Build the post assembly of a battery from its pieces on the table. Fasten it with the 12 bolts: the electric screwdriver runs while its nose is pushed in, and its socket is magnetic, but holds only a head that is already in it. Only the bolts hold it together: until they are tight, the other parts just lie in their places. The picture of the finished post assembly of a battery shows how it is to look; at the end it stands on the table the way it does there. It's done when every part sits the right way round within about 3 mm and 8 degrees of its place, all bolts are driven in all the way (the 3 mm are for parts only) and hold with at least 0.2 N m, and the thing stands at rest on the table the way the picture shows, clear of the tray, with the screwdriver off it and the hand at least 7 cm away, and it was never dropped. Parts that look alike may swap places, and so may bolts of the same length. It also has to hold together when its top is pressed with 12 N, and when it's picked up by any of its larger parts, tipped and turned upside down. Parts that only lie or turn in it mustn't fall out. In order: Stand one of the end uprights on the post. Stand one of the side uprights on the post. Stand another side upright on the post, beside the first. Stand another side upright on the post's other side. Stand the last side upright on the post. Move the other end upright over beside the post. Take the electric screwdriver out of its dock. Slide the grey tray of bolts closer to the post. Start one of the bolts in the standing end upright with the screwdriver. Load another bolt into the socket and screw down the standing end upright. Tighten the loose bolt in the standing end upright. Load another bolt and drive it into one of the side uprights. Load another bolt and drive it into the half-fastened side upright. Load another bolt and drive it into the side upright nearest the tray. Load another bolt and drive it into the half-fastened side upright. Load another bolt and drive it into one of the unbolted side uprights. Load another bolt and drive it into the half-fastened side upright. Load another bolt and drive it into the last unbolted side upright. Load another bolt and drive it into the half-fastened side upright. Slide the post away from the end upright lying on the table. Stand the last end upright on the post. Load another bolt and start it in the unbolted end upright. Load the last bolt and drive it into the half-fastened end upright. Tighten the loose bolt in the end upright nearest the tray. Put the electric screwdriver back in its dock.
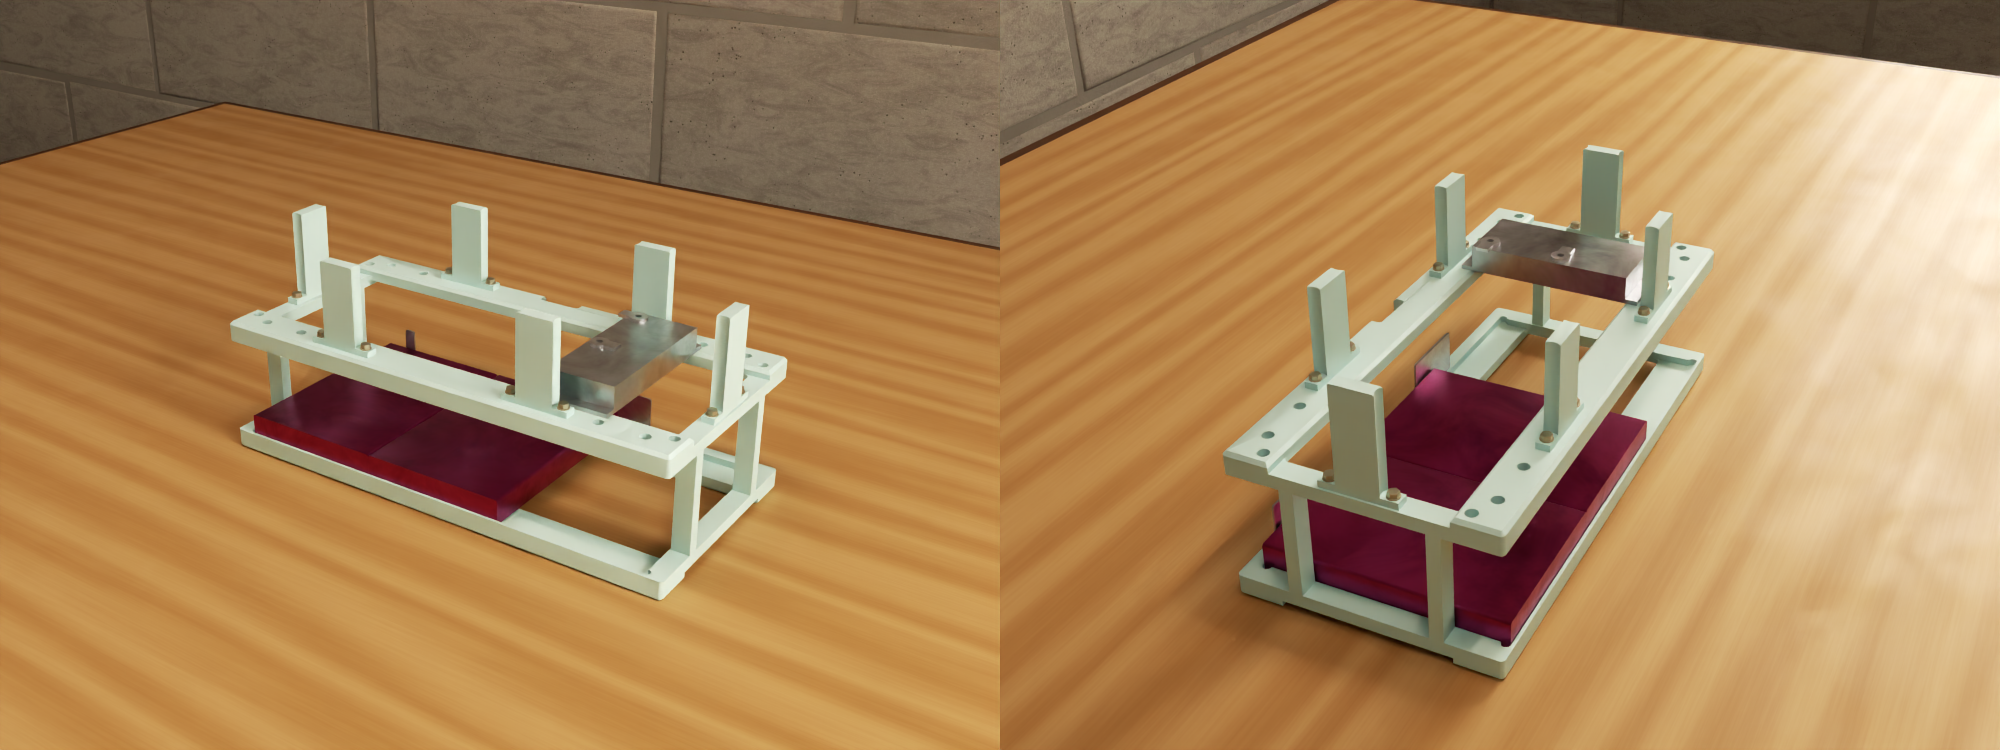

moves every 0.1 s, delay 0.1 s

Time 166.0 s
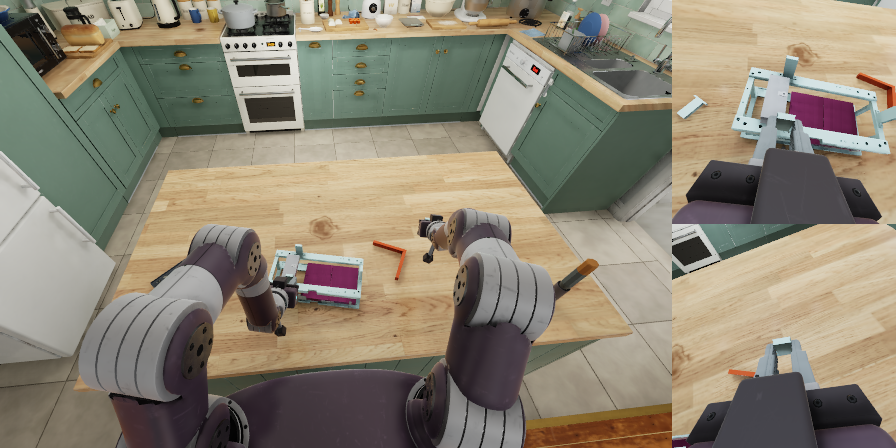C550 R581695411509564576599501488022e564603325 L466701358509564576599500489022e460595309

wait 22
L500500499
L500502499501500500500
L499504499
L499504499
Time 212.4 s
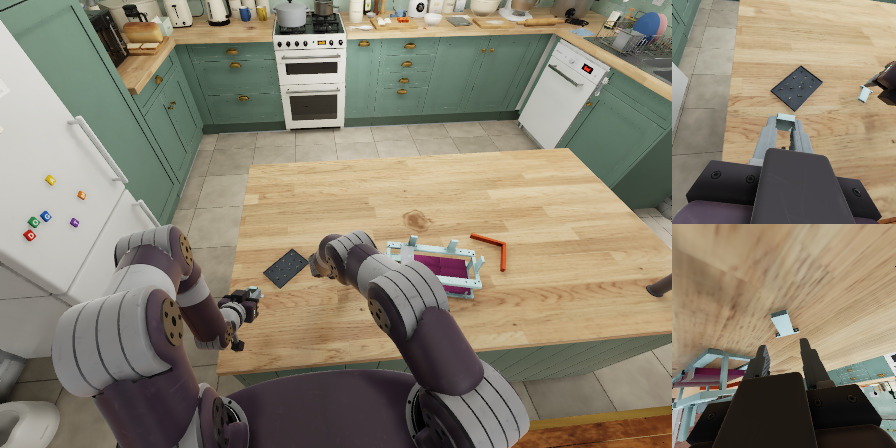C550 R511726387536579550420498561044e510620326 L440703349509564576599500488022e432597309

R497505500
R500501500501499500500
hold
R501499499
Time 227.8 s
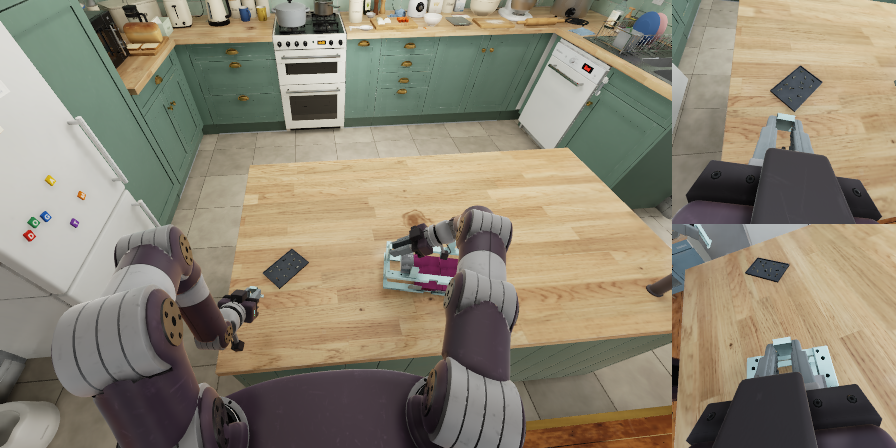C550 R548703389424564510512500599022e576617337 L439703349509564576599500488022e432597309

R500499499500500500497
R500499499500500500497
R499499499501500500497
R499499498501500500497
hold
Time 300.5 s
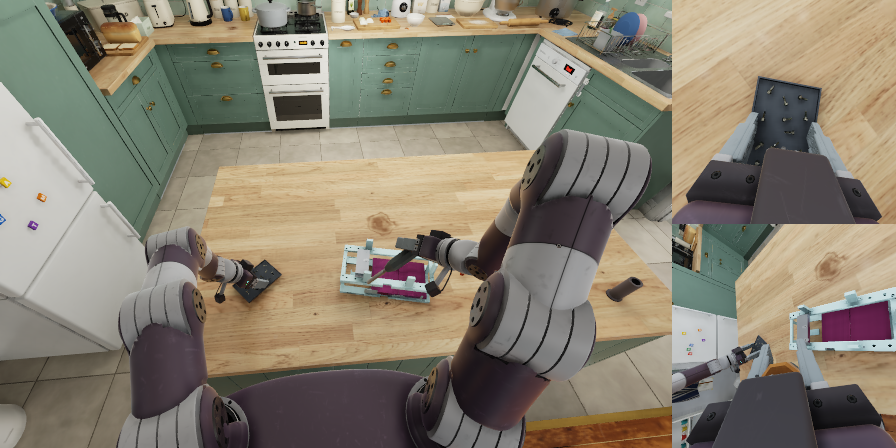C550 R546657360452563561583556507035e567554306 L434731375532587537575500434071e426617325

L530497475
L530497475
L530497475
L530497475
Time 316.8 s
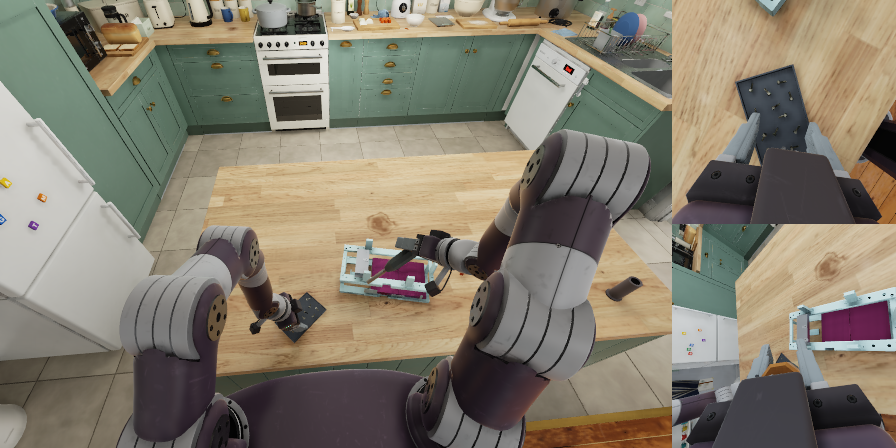C550 R546657361452563561582556507035e567554307 L472729340528594520531510406066e455606319

L495503486499537512460
L495503486499537511480
L495503486498537510500
L496503488498535509500
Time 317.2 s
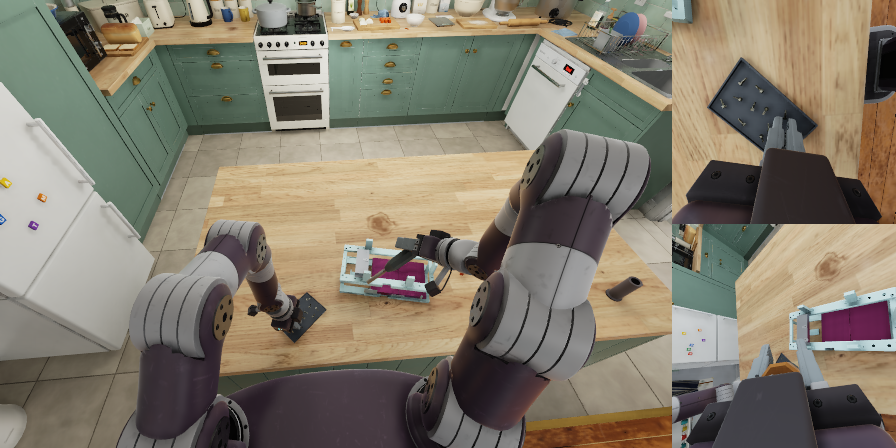C550 R546657361452563561582556507035e567554307 L470731334518598505474510404006e459605321

L496503489498532508500
L497502492498524506500
L498500495499515504500
L498499496499508502500
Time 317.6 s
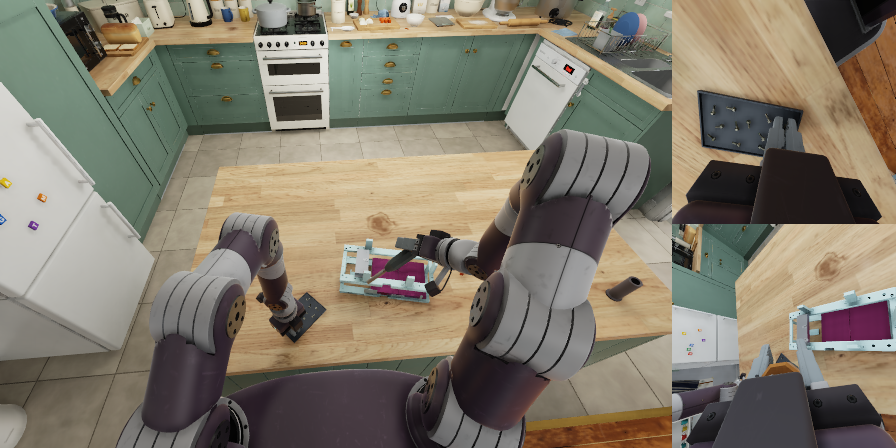C550 R546657361452563561582556507035e567554307 L468732331506600496433501426006e464605325

hold
hold
hold
L500500499
hold
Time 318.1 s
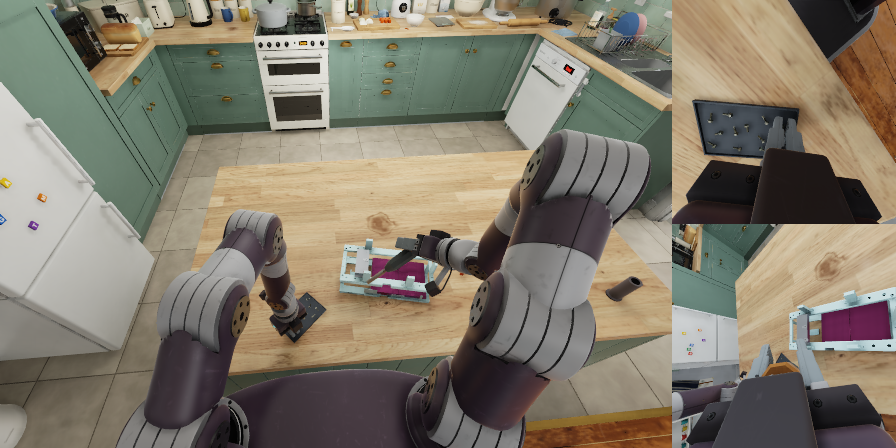C550 R546657361452563561582556507035e567554307 L468732330504600495427499431006e465605326

hold
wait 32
L499500498501499500500
L499502497
L500502497500499499500
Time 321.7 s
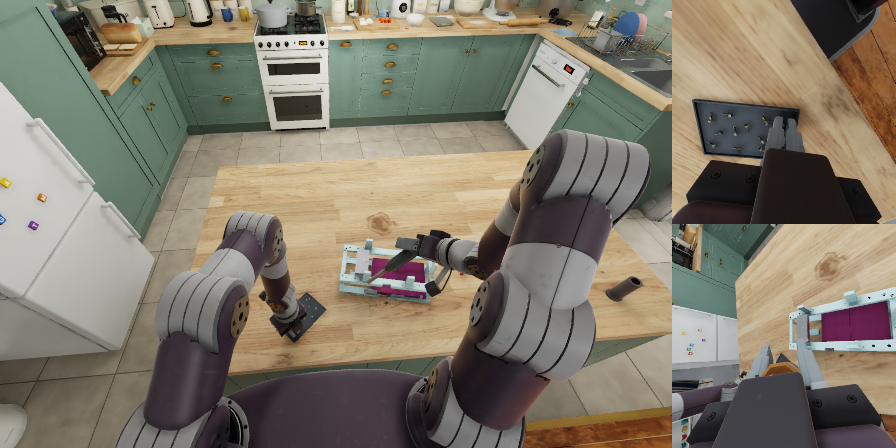C550 R546657361452563561582556507035e567554307 L468733330504600495428500430006e465606325

L500502497
L499503498
L499503499
L499502499
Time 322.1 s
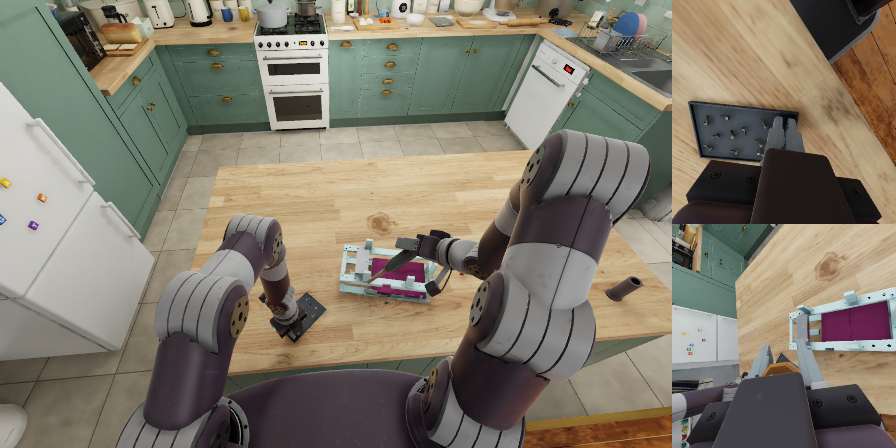C550 R546657361452563561582556507035e567554307 L468734329505600495429500430006e464607325

hold
L499501499
hold
L500501499
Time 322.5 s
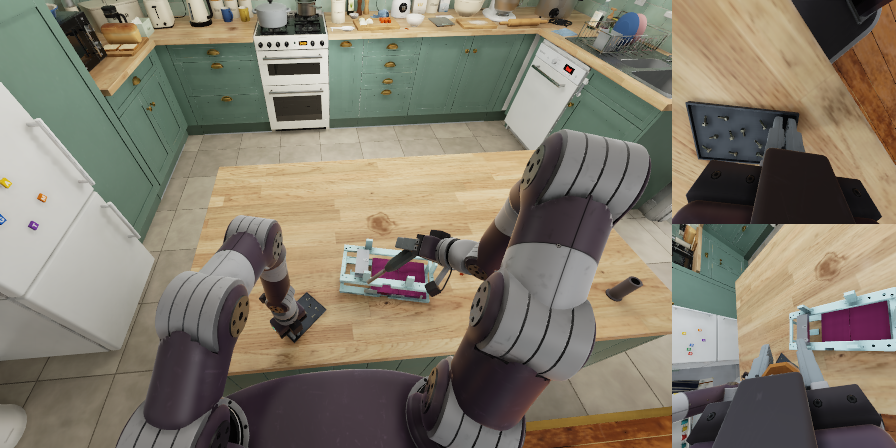C550 R546657361452563561582556507035e567554307 L468735329505600495429500430006e464608325

L500501499
hold
hold
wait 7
L499500499500500500494
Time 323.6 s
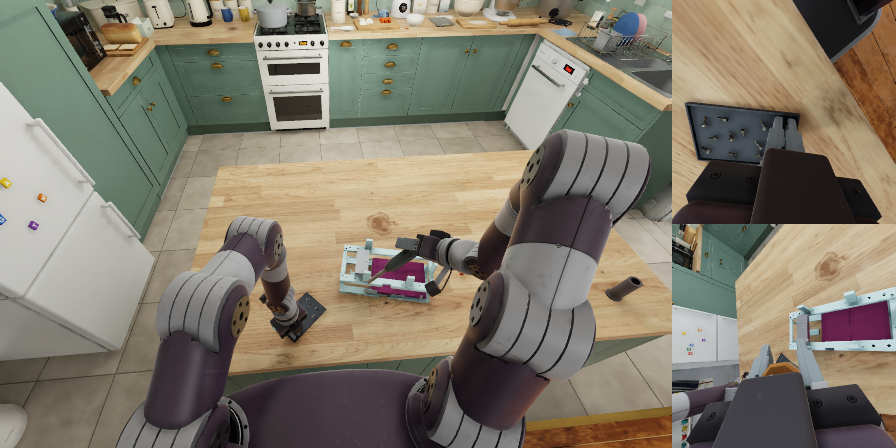C550 R546657361452563561582556507035e567554307 L468735329505600495429500430006e464608325

hold
hold
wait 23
R497500498 L500497499
R493504498499501502500 L500491499
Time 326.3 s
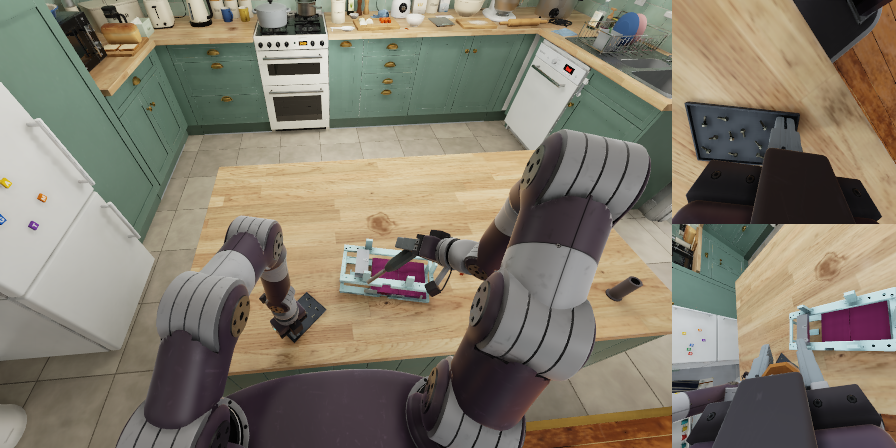C550 R546657361452563561582556507035e567554307 L468735329505600495429500430002e464608326

R485511498499501504500 L502487501501507498500
R476519497499501505500 L505487504503518494500
R471526496498501504500 L508491506504527490500
R467530495498501502500 L510495509506533487500
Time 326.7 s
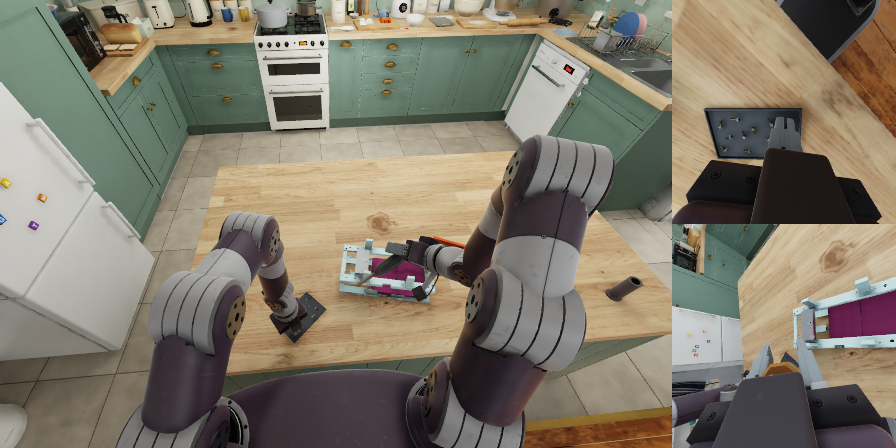C550 R539664361450561561579561505035e565559313 L470730331510599497417506444002e464604325

R465531495499500500500 L511498510508536487500
R465531495500499498500 L511499510510536487500
R468530495501498496500 L512499509511536487500
R471528495502498496500 L512498510513535488500
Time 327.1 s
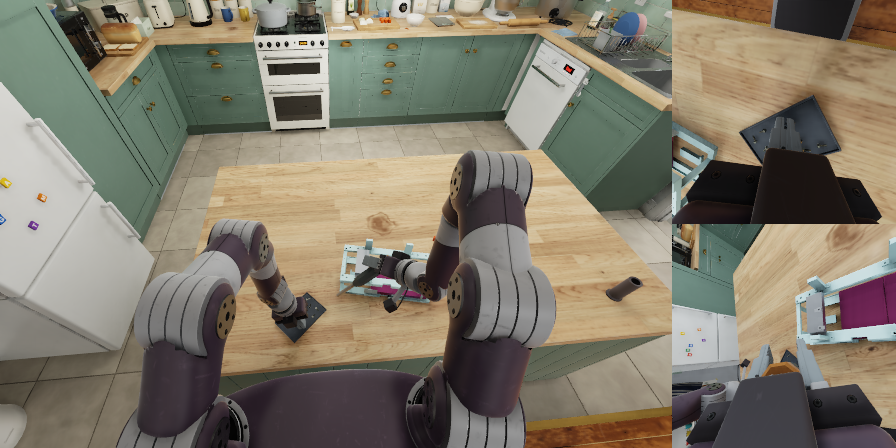C550 R524678359451562561580559505035e556571324 L475730336527596499404527495002e459606322

R477523495502499497500 L512498510515535488500
R486515496 L511498511517534488500
R493507497 L511498510518533489500
R497502498 L511498510519533489500
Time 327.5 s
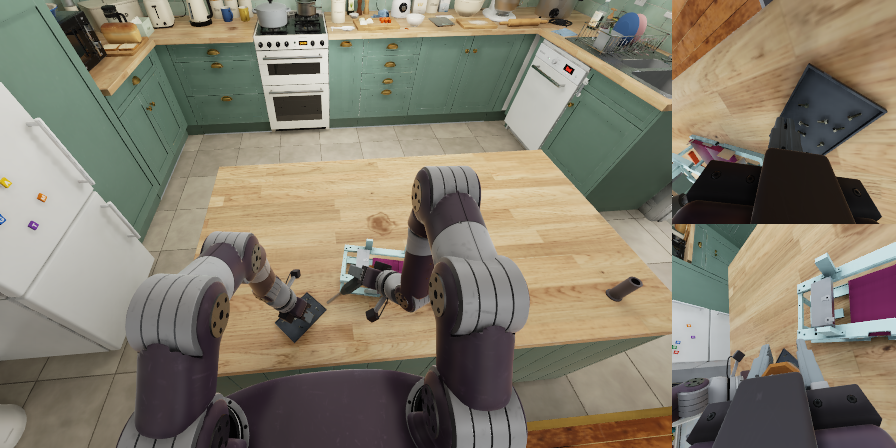C550 R516687358452563561583556507035e545582330 L481729340542591501422536550002e455610318

L512498510521533489500
L511498510523532490500
L510498509523529491500
L510498509522526492500
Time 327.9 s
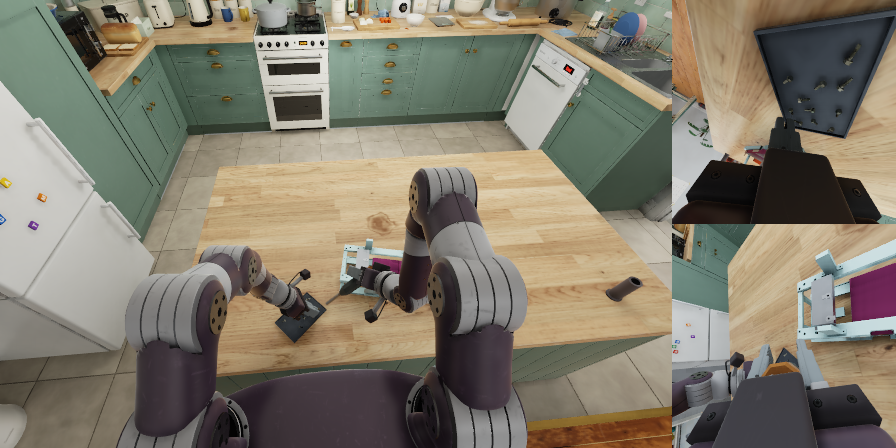C550 R516688358452563561582556507035e544583330 L486729345558581504467518593002e452618315

L508498507518521493500
R500499499 L504499503513514495500
L502499501507507497500
L501499500
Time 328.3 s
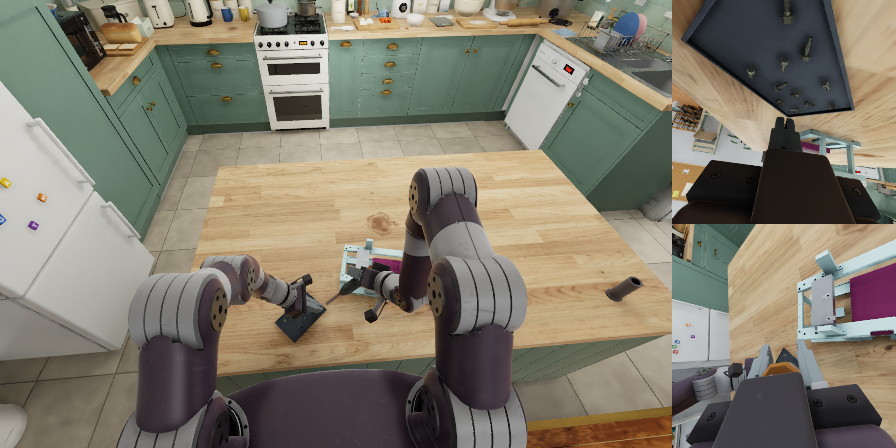C550 R516688358452563561582556507035e544583330 L488729347565576506489501599002e451622314

L500499500
L500499500
hold
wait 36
R498500498
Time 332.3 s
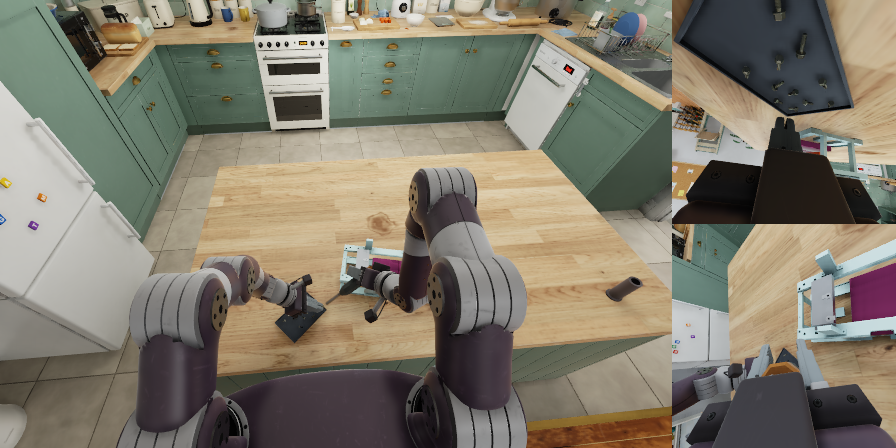C550 R516688358452563561582556507035e544583330 L489729348565576506490501600002e451623314

R497502498
R496504498
R495505498
R496504498
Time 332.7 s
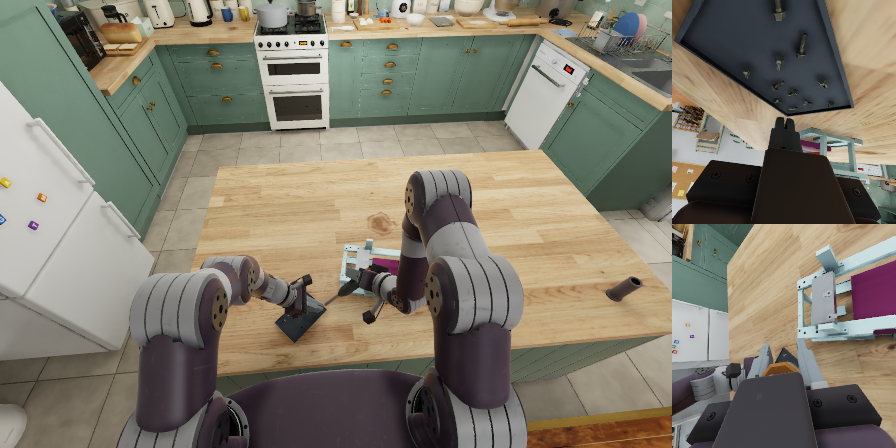C550 R514690358452563561582556507035e542586331 L489729348565576506490501600002e451623314

R497503498
R497502498 L500498499
R498501498
R499500498
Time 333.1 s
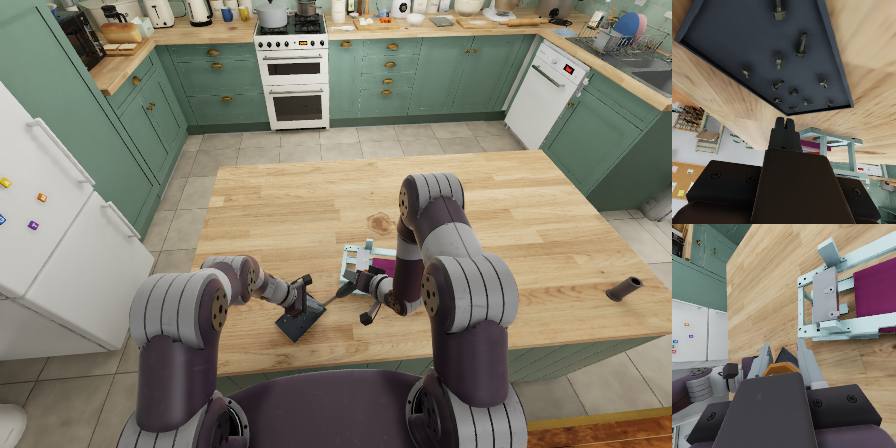C550 R513692358452563561583556507035e540587331 L489728348565576506490501600002e451623314

R499499498
L500499499
hold
R500499499499499500500
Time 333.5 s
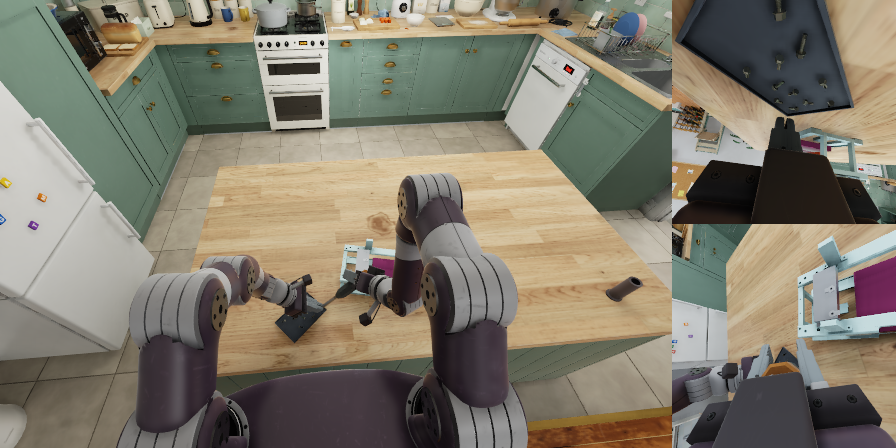C550 R513692358452563562583556507035e540587331 L488728348565576506490501600002e451623314

hold
hold
R499499498500500500500
hold
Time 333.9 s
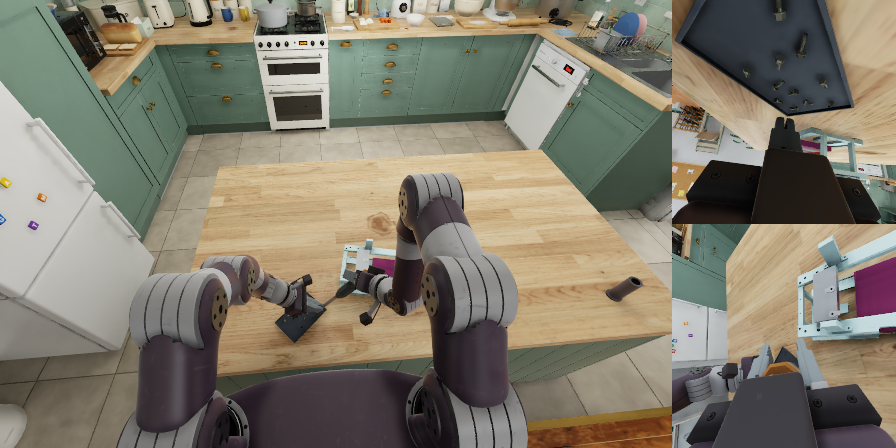C550 R513692358452563561583556507035e540587331 L488729348565576506490501600002e451623314

hold
hold
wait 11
R499501498
R498502498
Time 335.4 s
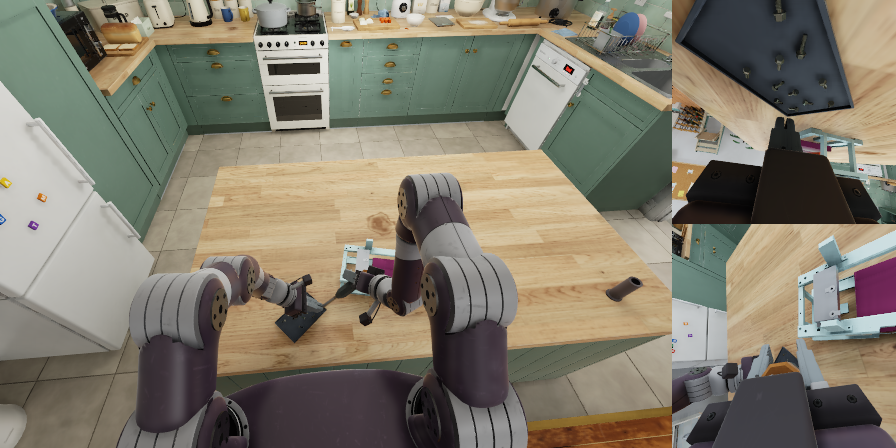C550 R513692358452563561583556507035e540587331 L488729348565576506490501600002e451623314

R497503498
R497503499
R497502499
R498501499
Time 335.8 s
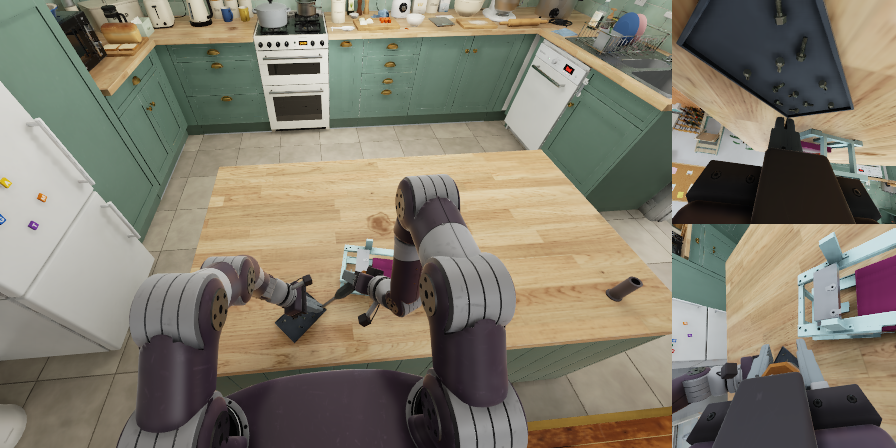C550 R512693358452563561583556507035e539588332 L488729348564576506490501600002e451623314

hold
R500499498
R501498498
R501497499
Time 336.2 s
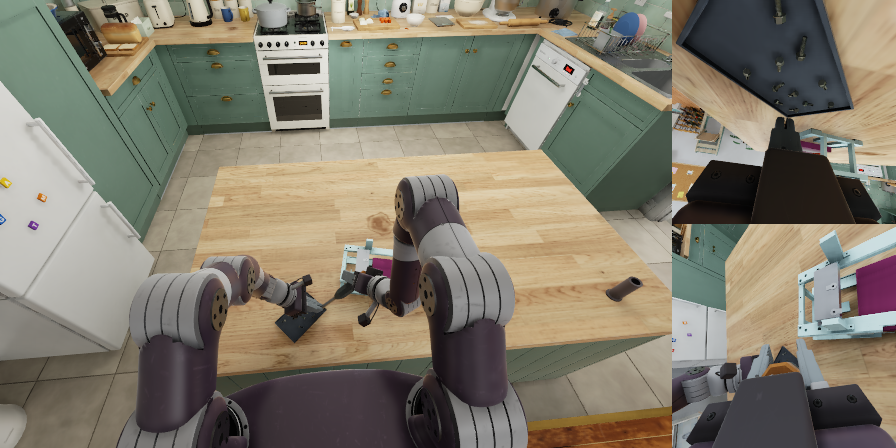C550 R512693358452563561583556507035e539588332 L488729348564576506490501600001e451623314

R501497499
R501497499
hold
hold
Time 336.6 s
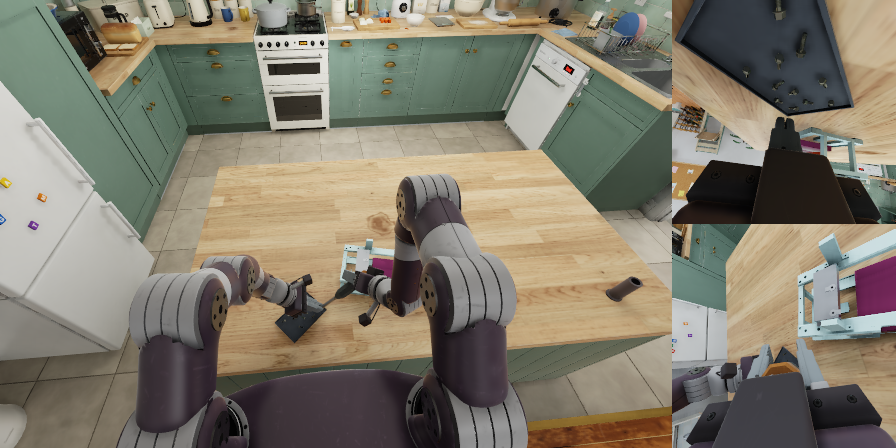C550 R512692358452563561583556507035e540588331 L489728348565576506490501600001e451623314

hold
hold
hold
hold
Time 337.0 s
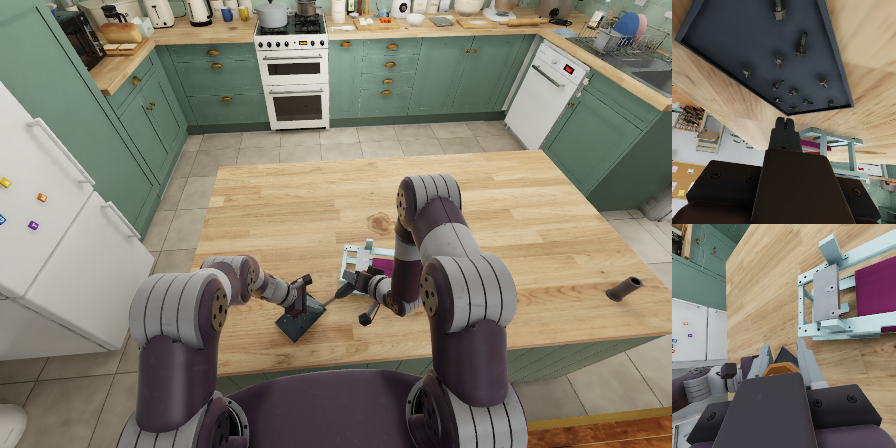C550 R512692358452563561583556507035e540588331 L489728348565576506490501600001e451623314

hold
hold
hold
hold
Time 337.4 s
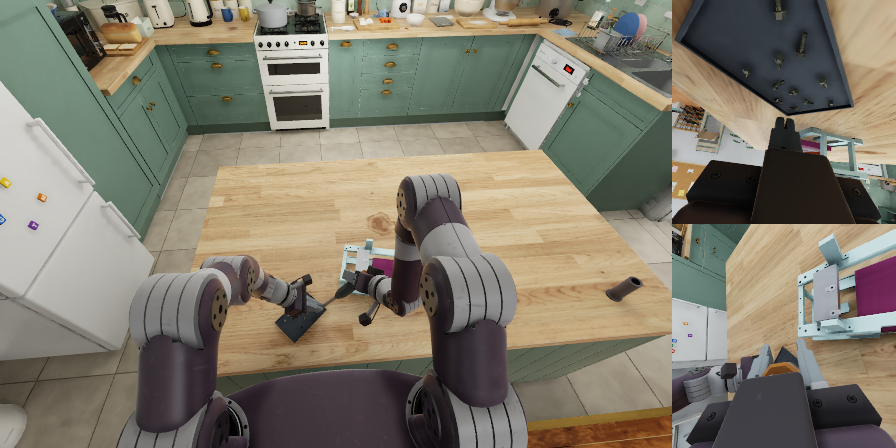C550 R512692358452563561583556507035e540588331 L489728348565576506490501600002e451623314

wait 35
L500500499500500501514
L500500499500500501506
hold
hold
hold
